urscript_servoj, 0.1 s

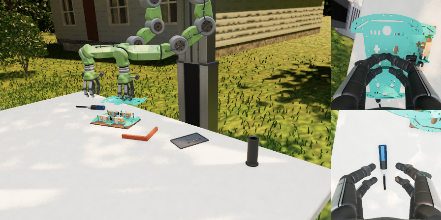R joints 14 -6 50 49 37 -114 -8, 501 -304 107, 0 0 -100, 86 52 0, 44, tips 18 -30 146, 18 30 146, -18 29 147, -18 -29 146. L joints -35 -9 55 46 38 -114 -84, 426 -45 109, -1 1 -100, 92 39 -1, 0, tips 18 6 146, 18 -4 146, -18 -14 146, -18 14 145. Torso joints 815. Base. Camera 1262 1208 550, -63 -70 -33, -73 68 -5
servoj([0.2457, -0.1044, 0.8714, 0.8583, 0.6480, -1.9817, -0.1379]) # right
rq_move(167) # right
set_thumb([0.018, -0.030, 0.146]) # right
set_index([0.018, 0.030, 0.146]) # right
set_middle([-0.018, 0.029, 0.147]) # right
set_ring([-0.018, -0.029, 0.146]) # right
servoj([-0.6121, -0.1608, 0.9650, 0.8079, 0.6566, -1.9932, -1.4700]) # left
rq_move(255) # left
set_thumb([0.018, 0.006, 0.146]) # left
set_index([0.018, -0.004, 0.146]) # left
set_middle([-0.018, -0.014, 0.146]) # left
set_ring([-0.018, 0.014, 0.145]) # left
set_torso([0.815])
set_base([0.000, 0.000, 0.0000])

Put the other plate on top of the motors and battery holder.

servoj([0.2455, -0.1029, 0.8705, 0.8571, 0.6479, -1.9815, -0.1378]) # right
set_thumb([0.018, -0.029, 0.146]) # right
set_middle([-0.018, 0.030, 0.147]) # right
servoj([-0.5362, -0.0374, 0.8800, 0.7415, 0.6310, -1.9494, -1.5692]) # left
set_thumb([0.018, -0.009, 0.138]) # left
set_index([0.018, 0.017, 0.134]) # left
set_middle([-0.018, 0.007, 0.136]) # left
set_ring([-0.018, -0.007, 0.136]) # left
set_base([0.000, 0.000, -0.0001])
